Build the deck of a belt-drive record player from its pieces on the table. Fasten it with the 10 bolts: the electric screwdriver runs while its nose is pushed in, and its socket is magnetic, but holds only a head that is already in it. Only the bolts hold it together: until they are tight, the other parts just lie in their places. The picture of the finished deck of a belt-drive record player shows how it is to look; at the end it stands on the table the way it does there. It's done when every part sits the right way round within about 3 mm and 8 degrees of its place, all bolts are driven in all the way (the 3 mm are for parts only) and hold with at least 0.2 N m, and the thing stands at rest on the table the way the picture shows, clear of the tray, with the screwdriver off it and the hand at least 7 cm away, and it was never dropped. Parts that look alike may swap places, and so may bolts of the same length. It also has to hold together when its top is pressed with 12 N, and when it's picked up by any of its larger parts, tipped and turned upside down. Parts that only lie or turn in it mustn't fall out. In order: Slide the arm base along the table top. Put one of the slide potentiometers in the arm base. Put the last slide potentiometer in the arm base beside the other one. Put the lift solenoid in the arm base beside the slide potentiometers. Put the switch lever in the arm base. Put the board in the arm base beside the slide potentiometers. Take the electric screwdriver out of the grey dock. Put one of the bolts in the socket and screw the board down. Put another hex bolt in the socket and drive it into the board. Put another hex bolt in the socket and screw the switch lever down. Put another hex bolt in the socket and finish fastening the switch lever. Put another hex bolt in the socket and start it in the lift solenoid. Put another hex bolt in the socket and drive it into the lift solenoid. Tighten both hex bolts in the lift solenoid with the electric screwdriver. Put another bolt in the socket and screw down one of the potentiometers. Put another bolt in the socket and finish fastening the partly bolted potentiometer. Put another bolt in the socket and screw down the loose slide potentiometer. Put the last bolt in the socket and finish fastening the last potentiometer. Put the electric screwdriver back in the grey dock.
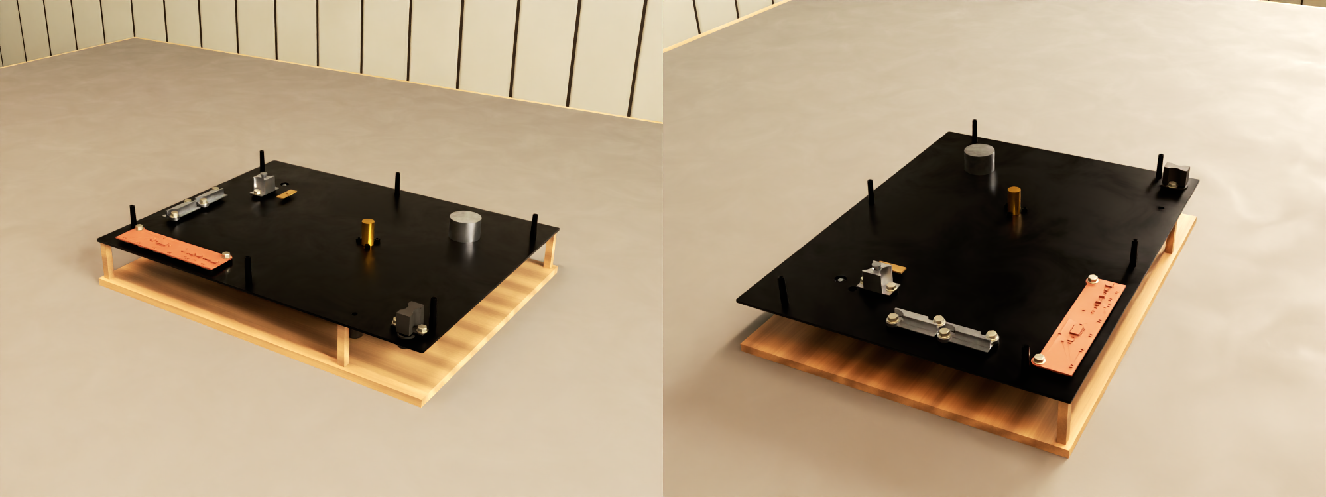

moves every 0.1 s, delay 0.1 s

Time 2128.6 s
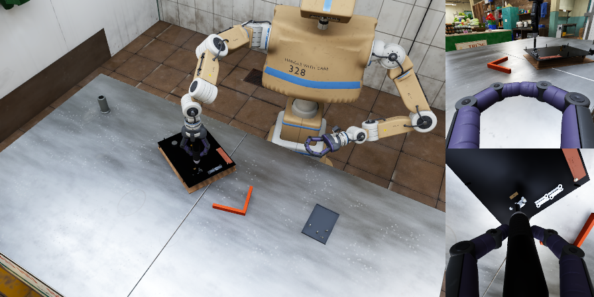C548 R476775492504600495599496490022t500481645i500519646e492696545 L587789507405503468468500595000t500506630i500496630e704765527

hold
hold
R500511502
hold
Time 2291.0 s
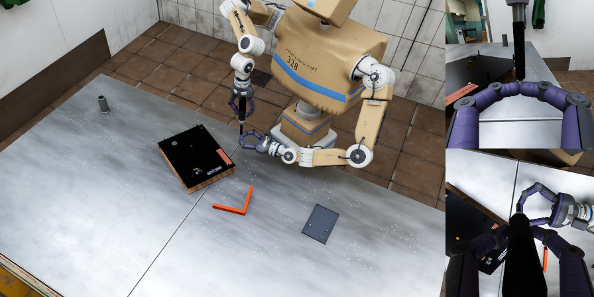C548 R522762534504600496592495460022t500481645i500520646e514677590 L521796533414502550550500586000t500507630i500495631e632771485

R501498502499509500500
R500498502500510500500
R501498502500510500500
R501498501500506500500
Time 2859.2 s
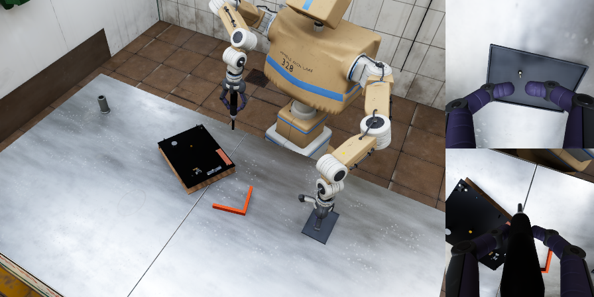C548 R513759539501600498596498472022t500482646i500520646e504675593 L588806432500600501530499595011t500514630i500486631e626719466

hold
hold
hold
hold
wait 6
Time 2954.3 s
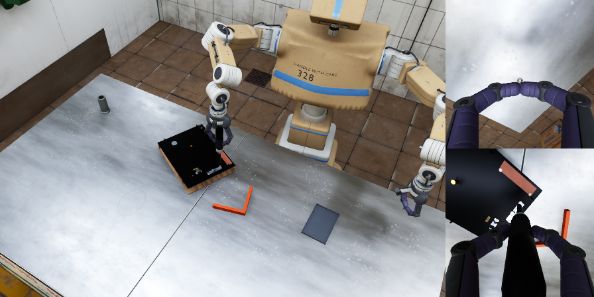C548 R498767500502600497592497461022t500482645i500520646e497688554 L667790436500600501486499599000t500507630i500494630e689710483

hold
hold
hold
hold
hold
hold
hold
hold
hold
hold
hold
hold
hold
hold
hold
hold
hold
hold
hold
Ri500460476
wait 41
L496498503500505500500
L491496505500513500500e493492500
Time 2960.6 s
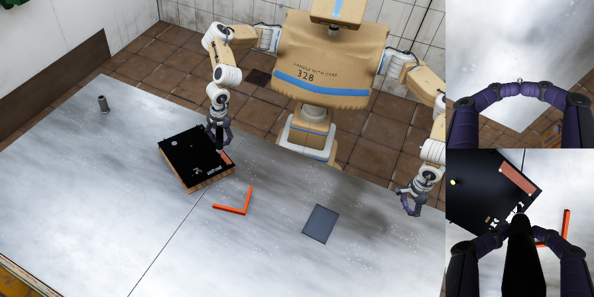C548 R498767500502600497592497461022t500482645i500520646e497688554 L667790437500600501487499599000t500507630i500494630e689710483

R501496502e505497497 L483494508500522501500e491485500
R503494502 L476493512500529502500e488483500
R504491501 L470493513501530503500
R505493501e508495497 L469496516502528504500
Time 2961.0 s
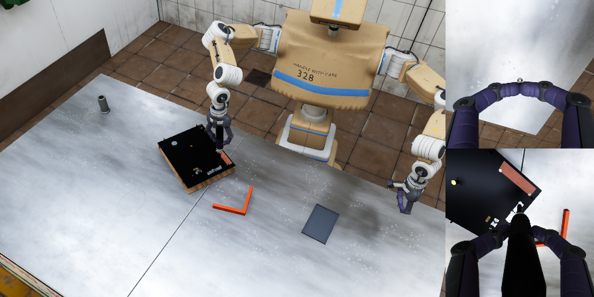C548 R499765500502600497592497461022t500482645i500520646e498686554 L659788440499600501522499598000t500507630i500494630e686703483

R507493500 L468496515502522506500
R511493499 L468496515503517508500
R514494498 L469497515504511509500
R514495497500501499500 L470500515505504510500
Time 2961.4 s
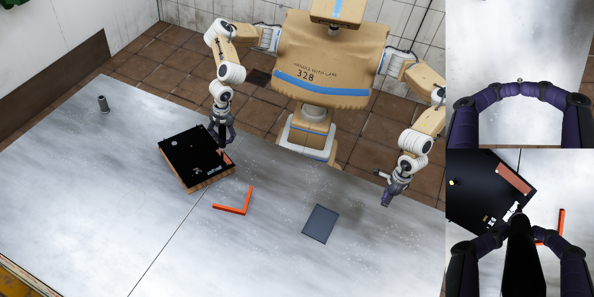C548 R502763499502600497592497461022t500482645i500520646e501684554 L645787446491599506550499587000t500507630i500494630e683703483

R515496497e512498492 L469501514505500512500t500497499e497507498
R516496498 L470501513506496512500
R517495498e514495494 L471501514507495513500
R516495499 L471501515506494513500
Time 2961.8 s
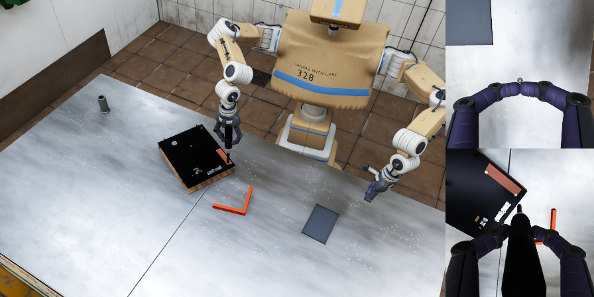C548 R509762497503600497592496461022t500482645i500520646e504682552 L631788451475596514549500587000t500507630i500494630e683707482

R515495499500501500500 L471501515506494513500
R514495498 L471501515506494513500
R515496497 L471502514505495513500
R516497498 L471502513505495513500
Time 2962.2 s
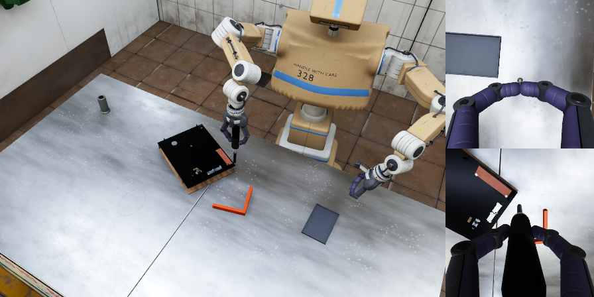C548 R515761495503600497591496460022t500482645i500520646e508681550 L618789458457588520542500591000t500507630i500494630e687714482

R516496498 L471502513505494514500
R515495497 L470502514505494514500
R516495497500501500500 L468503515504494513500
R517496497 L467504516504494514500
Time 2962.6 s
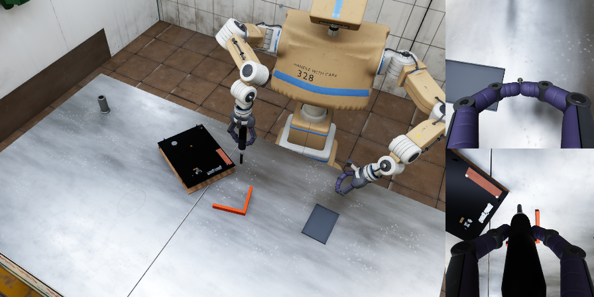C548 R522760493503600497591496460022t500482645i500520646e512681548 L605790463440577522534500594000t500507630i500494630e689724483

R516496498 L468503516504495514500
R516496498e516496494 L469503516504495514500
R515495499500500499500 L470502515503494514500
R516495499 L471502515502494514500
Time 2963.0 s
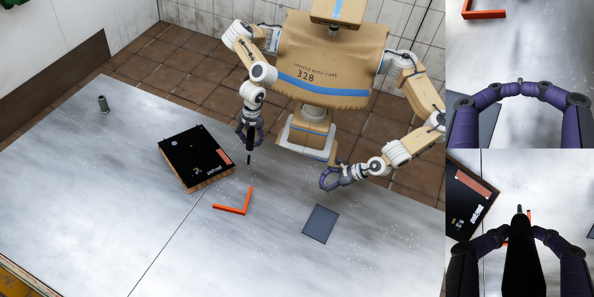C548 R529759491502600498591497459022t500482645i500520646e518680546 L591792470425562521527499596000t500507630i500494630e690735485

R516496498500501500500 L470502514502494514500
R516496498 L469503513502494514500e491526507
R514496498 L469503513502494514500i500508494
R514496499 L469502516502494514500
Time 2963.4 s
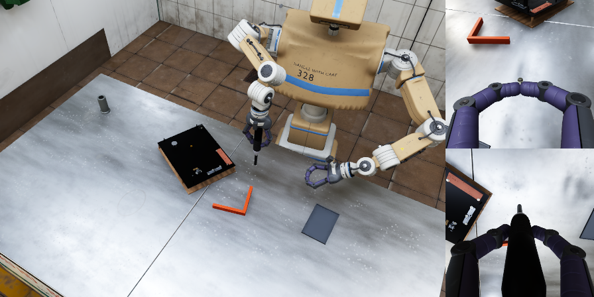C548 R536758489503600498591497458022t500482645i500520646e523679544 L578793475413546517519500598000t500507630i500495630e687746488

R514497500 L469502517501494514500
R513498501 L469503515501494514500
R512500502 L469503515501494514500
R511500502500500499500 L469503516501494514500
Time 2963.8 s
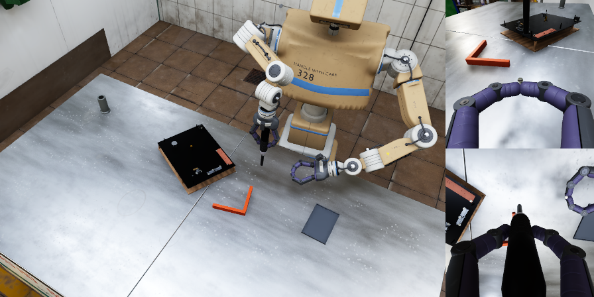C548 R541758488503600498591497458022t500482645i500520646e526680542 L565794481404527511511500599000t500507630i500495630e681759494

R510500502 L470502515500494514500
R511500501 L471503514500494513500
R510500501 L477503512500495510500e476518516
R508501501 L484503509499497507500
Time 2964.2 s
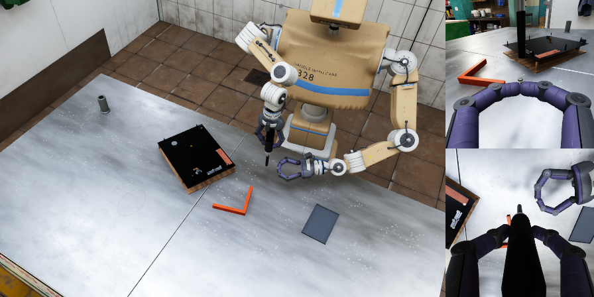C548 R546758488503600498591496458022t500482645i500520646e528681541 L552795487400508503503499600000t500507630i500495630e672769502

R507501501500501500500 L490501506499498504500
R506501501 L496499503t500496498
R505501502500500500500
hold
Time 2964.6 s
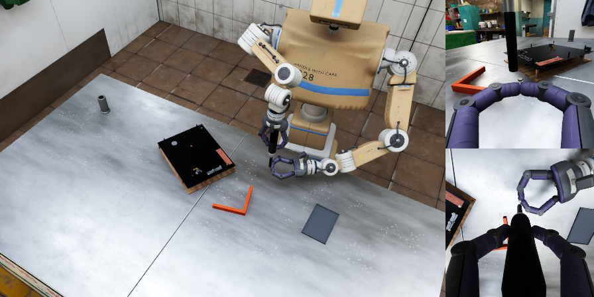C548 R549760488503600498590496457022t500482645i500520646e530682540 L549796488400503501501500600000t500507630i500495630e669771504

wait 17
Ri500459476
Li500508495
hold
hold
hold
hold
hold
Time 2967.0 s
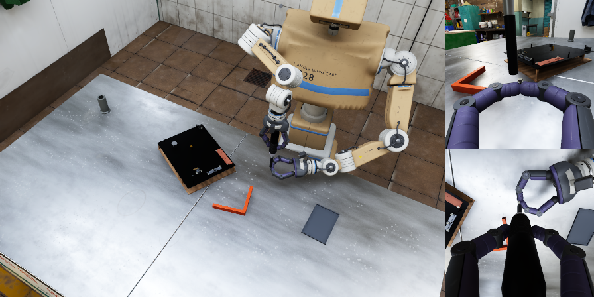C548 R549760488503600498590496458022t500482645i500520646e530682540 L549796488400503501501500600000t500507630i500495630e669771504

hold
hold
Li500507495
hold
hold
hold
hold
hold
hold
hold
Lt500496497
hold
hold
hold
hold
hold
hold
hold
hold
hold
hold
hold
hold
hold
hold
hold
hold
hold
hold
hold
hold
hold
hold
hold
hold
Li500507496
hold
hold
hold
hold
hold
hold
hold
hold
hold
hold
hold
hold
hold
hold
hold
hold
hold
hold
hold
hold
hold
hold
hold
hold
hold
hold
Lt500495497
Li500506496
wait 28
Rt500528487
hold
Lt500495496
Rt500528486
hold
Li500506497
hold
R501498504500499500500
R502499506500497500500
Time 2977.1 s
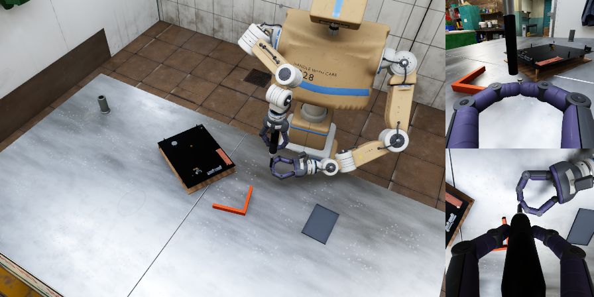C548 R549760488503600498591496458022t500482646i500520646e530682540 L549796488400503501501500600000t500507630i500494630e669771504

R501500507500497500500
R501501506500498500500
hold
hold
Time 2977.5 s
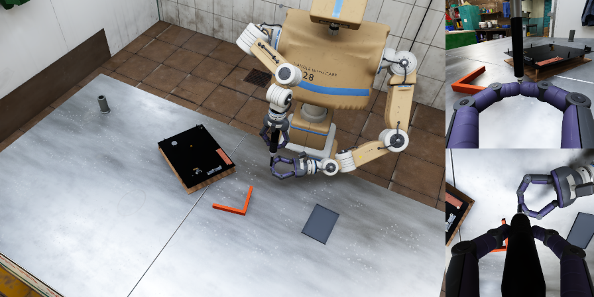C548 R550761490503600498592496461022t500482646i500520646e528681541 L549796489400503501501500600000t500507630i500494630e669771504

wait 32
R500499501
R499499501
R499500501
R499500502
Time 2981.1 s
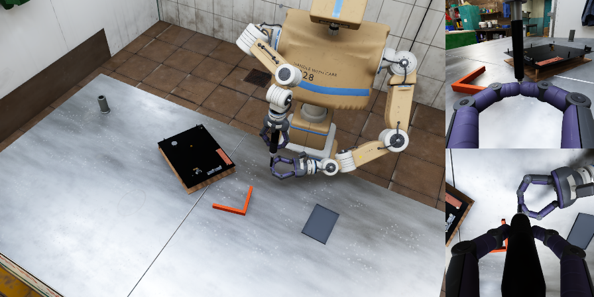C548 R549761490503600499592496461022t500482646i500520646e528682541 L549796488400503501501500600000t500507630i500494630e669771504

R500500502
R500500503
R501500502
R500497502
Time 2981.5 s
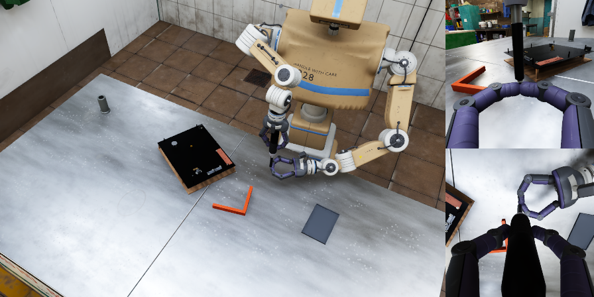C548 R549762490503600498592496461022t500482646i500520646e527682541 L549796489400503501501500600000t500507630i500494630e669771504

hold
hold
hold
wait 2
R500499502500498500500
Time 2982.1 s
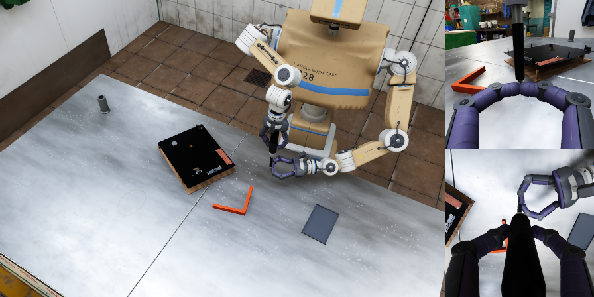C548 R549762490503600499592496461022t500482646i500520646e528682541 L549796488400503501501500600000t500507630i500494630e669771504

R500499501500495500500
R500499501500494500500
R500499501500493500500
R501499502500497500500
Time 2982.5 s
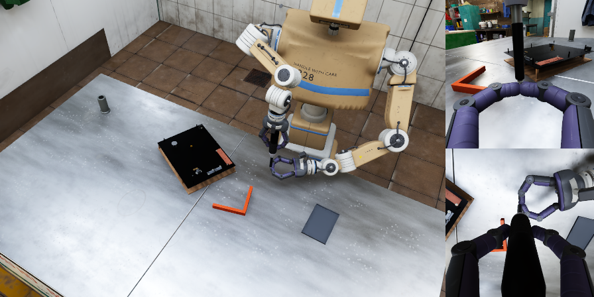C548 R549762490503600499595496469022t500482646i500520646e528682541 L549796488400503501501500600000t500507630i500494630e669771504

R501499502499503500500
R501499502499508500500
R500498502500509500500
R500498502500510500500e503499500
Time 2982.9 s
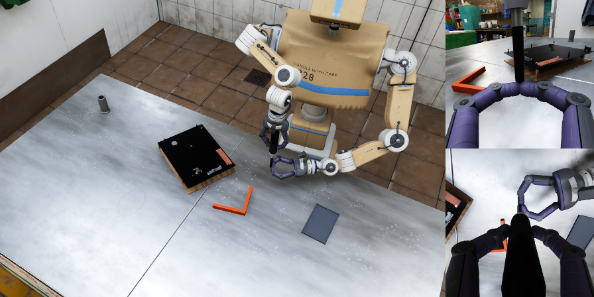C548 R549762490503600498592496461022t500482646i500520646e527682541 L549796488400503501501500600000t500507630i500494630e669771504

R500498502500510500500
hold
R500498502500499500500
R499498502500495500500
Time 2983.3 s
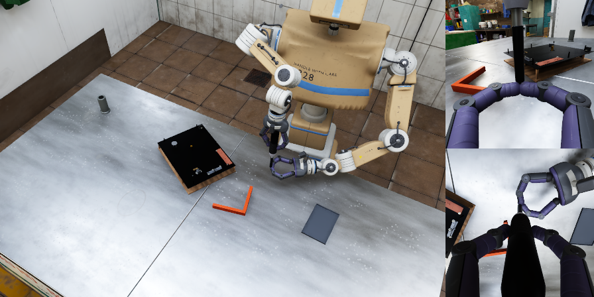C548 R549762490503600498589496454022t500482646i500520646e528682541 L549796488400503501501500600000t500507630i500494630e669771504

R499498502500493500500
R499498502500494500500
hold
hold
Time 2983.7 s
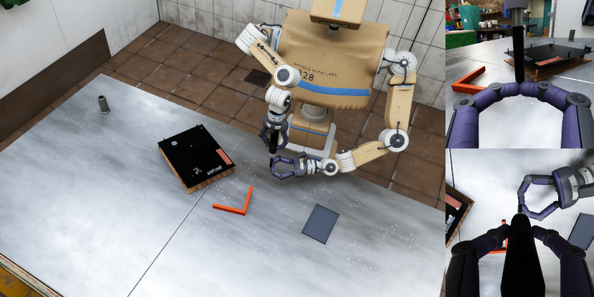C548 R549762490504600499592496461022t500482646i500520646e527681541 L549796489400503501501500600000t500507630i500494630e669771504

hold
R500497502500500501500
hold
hold
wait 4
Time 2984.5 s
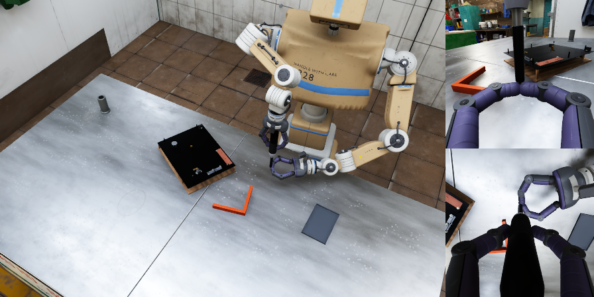C548 R549762490503600499592497461022t500482646i500520646e528681541 L549796488400503501501500600000t500507630i500494630e669771504

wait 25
Li500505498
hold
hold
hold
hold
hold
hold
hold
hold
hold
hold
hold
hold
hold
hold
hold
hold
hold
hold
hold
hold
hold
hold
hold
Ri500460476
hold
hold
hold
hold
hold
hold
hold
hold
hold
hold
hold
hold
hold
hold
hold
hold
hold
hold
hold
hold
Lt500497498i500503499
Lt500499500i500501500
Lt500502500i500498500
Lt500504500i500496500
Lt500507500i500493500
Lt500505500
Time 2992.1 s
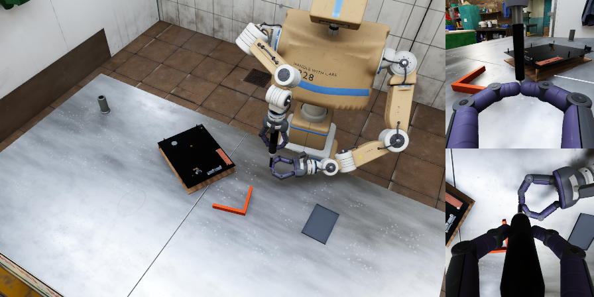C548 R549762490503600499592497461022t500482646i500520646e528681541 L549796488400503501501500600001t500510630i500492630e669771504

Lt500502500
hold
Rt500529485
hold
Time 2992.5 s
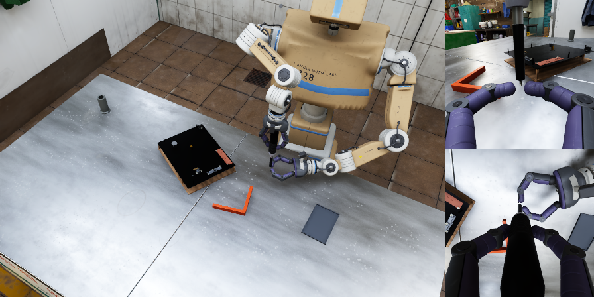C548 R549762490503600499592497461022t500482646i500520646e528681541 L549796488400503501501500600009t500513630i500487631e669771504

hold
R500497502
R500494502
R500491502 L502498501
R496491502 L507497501
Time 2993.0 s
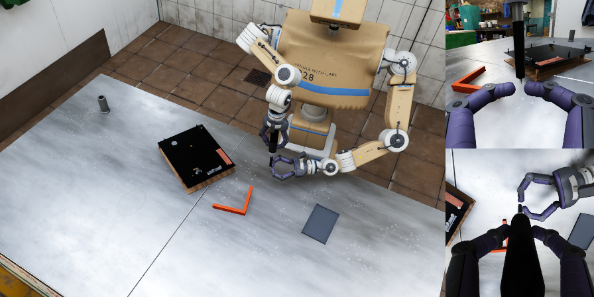C548 R549760490503600499592497461022t500482646i500520646e528680541 L549796488400503501501500600009t500513630i500487631e669771504

R487495502 L515495501
R477498502i500460477 L524492501
R469501503 L534489501
R464501504 L542487501
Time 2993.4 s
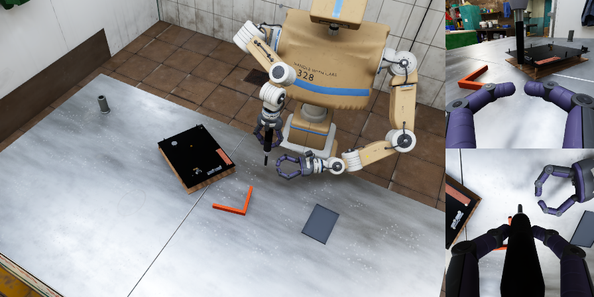C548 R542760490503600499592497461022t500482646i500520646e526680543 L557794488400504501501500600009t500513630i500487631e676770503

R463500504e484500506 L544487501
R462500503 L541488501
R461500503500500501500 L531491501e527488500
R460500503 L519494501
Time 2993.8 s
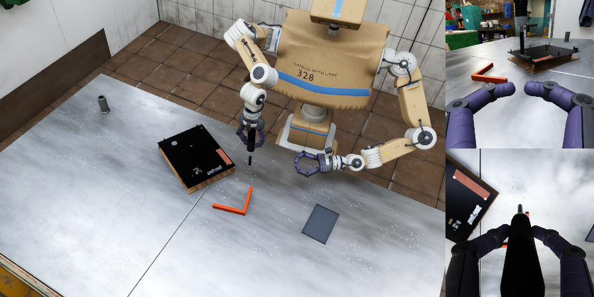C548 R524761492503600499592497461022t500482646i500520646e516680546 L576789488400504500500500600009t500513630i500487631e697765503

R461501503500501501500 L508496501
R461501503
R462501503
R463501503
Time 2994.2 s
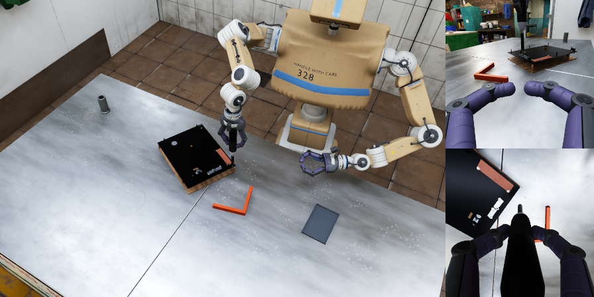C548 R507762492503600499592497460022t500482646i500520646e511682547 L578788488400503501501500600009t500513630i500487631e698764503

R465502503 L500499501
R472503503
R484507503
R494508503
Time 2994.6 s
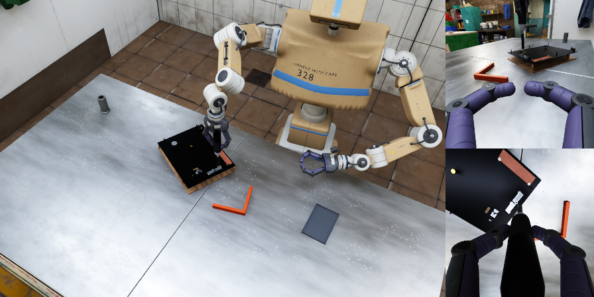C548 R495765493502600499592497460022t500482646i500520646e508685547 L577788488400503501501500600009t500513630i500487631e698764503

R499504502
R501500502499500501500
hold
hold
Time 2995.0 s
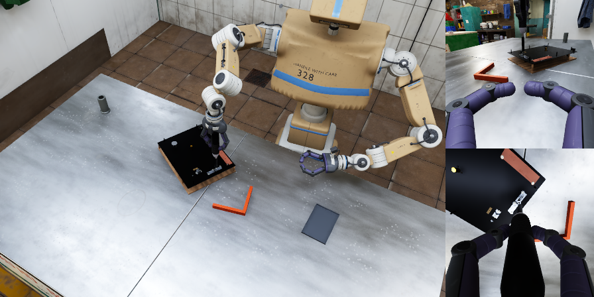C548 R495766493502600498592498460022t500482646i500520646e507685548 L577788488400503501501500600009t500513630i500487631e698764503

hold
hold
hold
hold
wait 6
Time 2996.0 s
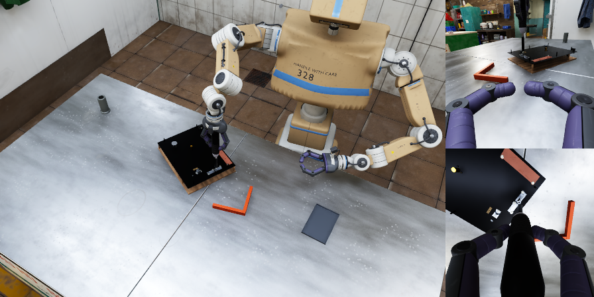C548 R495766493502600498592498460022t500482646i500520646e507685548 L577788488400503501501500600009t500513630i500487631e698764503

hold
hold
hold
hold
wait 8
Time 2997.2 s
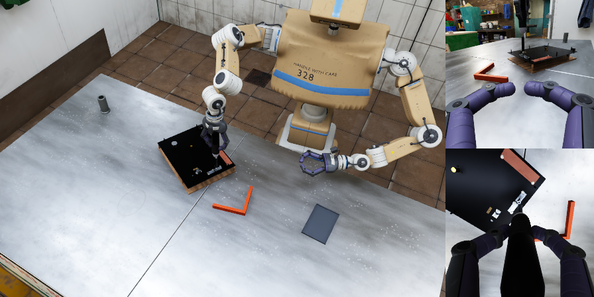C548 R495766493502600498592498460022t500482646i500520646e507685548 L577788488400503501501500600009t500513630i500487631e698764503

hold
hold
hold
hold
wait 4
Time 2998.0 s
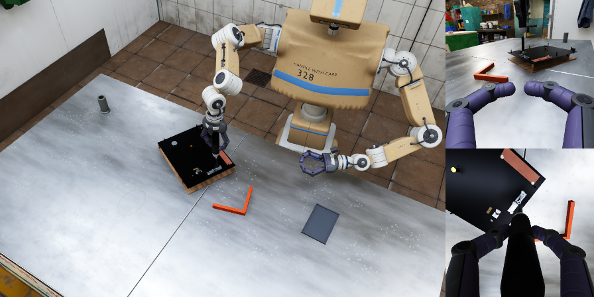C548 R495766493502600498592498460022t500482646i500520646e507685548 L577788488400503501501500600009t500513630i500487631e698764503

hold
hold
hold
hold
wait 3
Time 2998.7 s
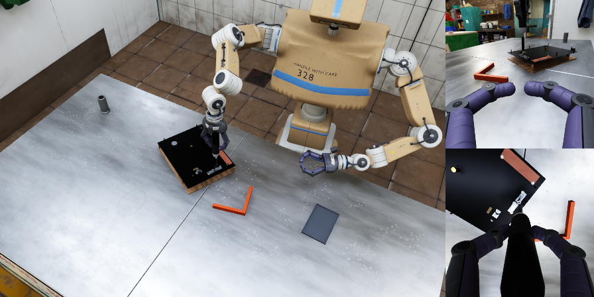C548 R495766493502600498592498460022t500482646i500520646e507685548 L577788488400503501501500600009t500513630i500487631e698764503

hold
hold
hold
hold
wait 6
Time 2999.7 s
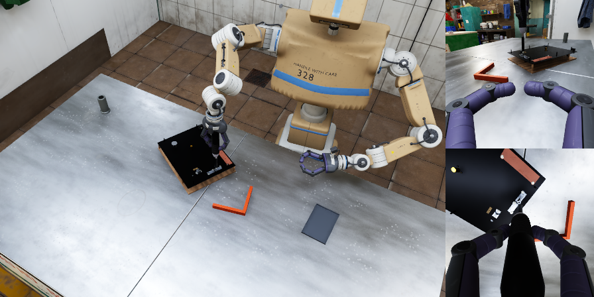C548 R495766493502600498592498460022t500482646i500520646e507685548 L577788488400503501501500600009t500513630i500487631e698764503

hold
hold
hold
hold
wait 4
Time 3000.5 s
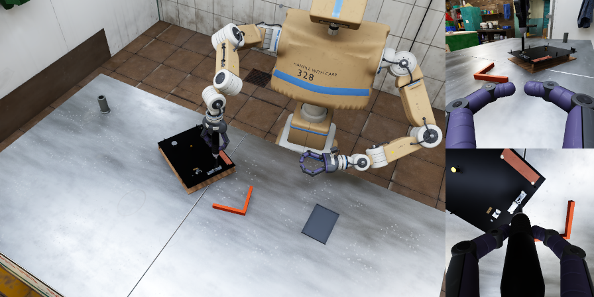C548 R495766493502600498592498460022t500482646i500520646e507685548 L577788488400503501501500600009t500513630i500487631e698764503

hold
hold
hold
hold
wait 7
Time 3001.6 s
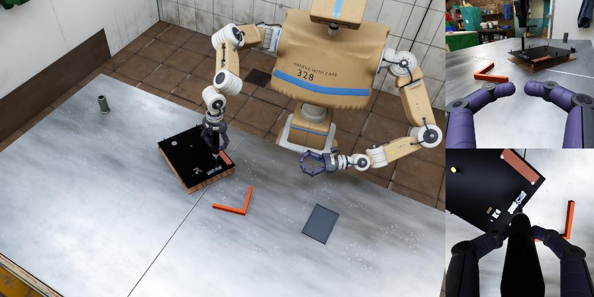C548 R495766493502600498592498460022t500482646i500520646e507685548 L577788488400503501501500600009t500513630i500487631e698764503

hold
hold
hold
hold
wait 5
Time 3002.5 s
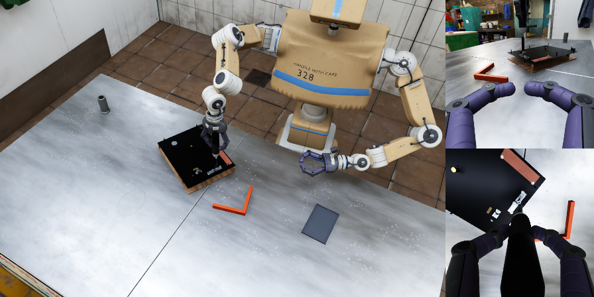C548 R495766493502600498592498460022t500482646i500520646e507685548 L577788488400503501501500600009t500513630i500487631e698764503

hold
hold
hold
hold
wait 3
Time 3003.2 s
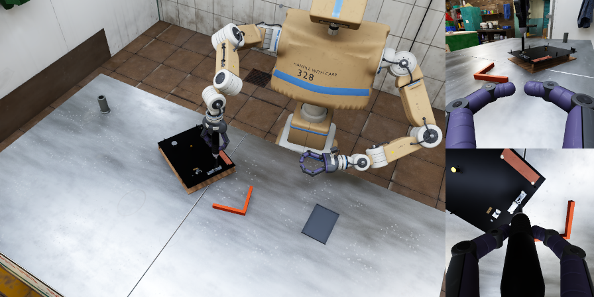C548 R495766493502600498592498460022t500482646i500520646e507685548 L577788488400503501501500600009t500513630i500487631e698764503

hold
hold
hold
hold
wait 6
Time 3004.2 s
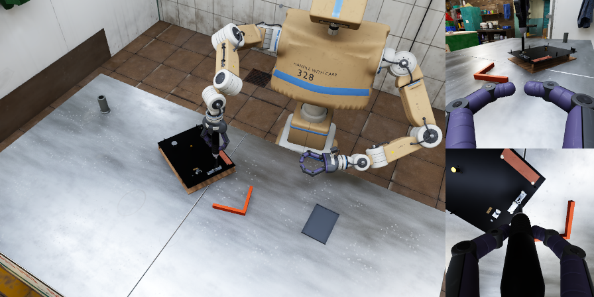C548 R495766493502600498592498460022t500482646i500520646e507685548 L577788488400503501501500600009t500513630i500487631e698764503

hold
hold
hold
hold
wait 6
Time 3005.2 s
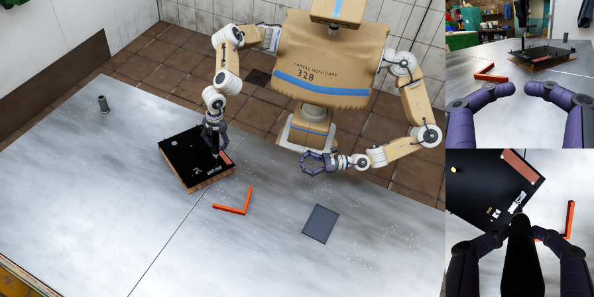C548 R495766493502600498592498460022t500482646i500520646e507685548 L577788488400503501501500600009t500513630i500487631e698764503

hold
hold
hold
hold
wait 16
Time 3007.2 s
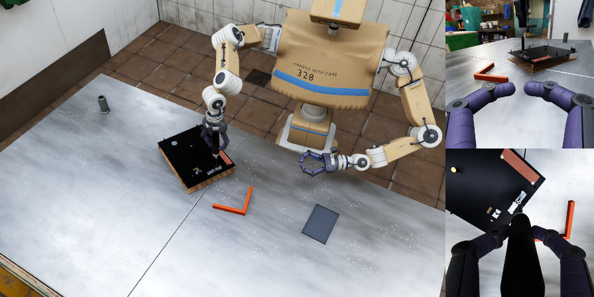C548 R495766493502600498592498460022t500482646i500520646e507685548 L577788488400503501501500600009t500513630i500487631e698764503

hold
hold
hold
hold
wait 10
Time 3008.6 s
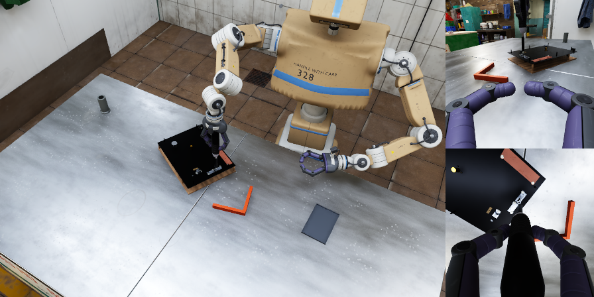C548 R495766493502600498592498460022t500482646i500520646e507685548 L577788488400503501501500600009t500513630i500487631e698764503

hold
hold
hold
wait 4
Ri500460478
